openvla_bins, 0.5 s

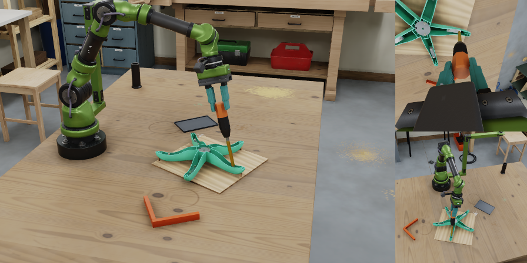R 70 -77 1502, 19 97 16, 94 -13 -32, 31. Camera 809, -1 -90 -44

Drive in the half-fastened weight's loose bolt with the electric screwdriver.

153 132 107 155 113 158 58
